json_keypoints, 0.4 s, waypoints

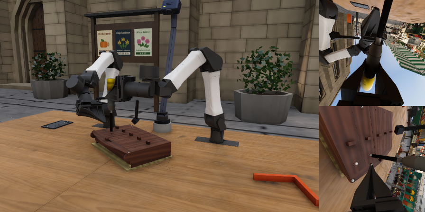R 313 -151 114, 43 66 -62, 27 56 78, 2. L 331 -104 221, -7 -100 2, 100 -7 2, 29. Camera 1119 433 368, -91 -37 -19, -38 93 1
{"right": {"points": [262.0, -229.7, 188.4, 310.2, -156.9, 105.4, 316.0, -144.6, 122.5]}, "left": {"points": [339.2, 15.9, 218.3, 355.0, -105.6, 221.5, 306.1, -102.0, 220.7]}}

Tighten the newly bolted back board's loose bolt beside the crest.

{"right": {"points": [262.0, -229.8, 188.4, 310.5, -156.4, 106.1, 315.8, -145.1, 121.7]}, "left": {"points": [340.5, 14.9, 213.2, 354.0, -106.4, 215.1, 309.7, -103.2, 214.9]}}
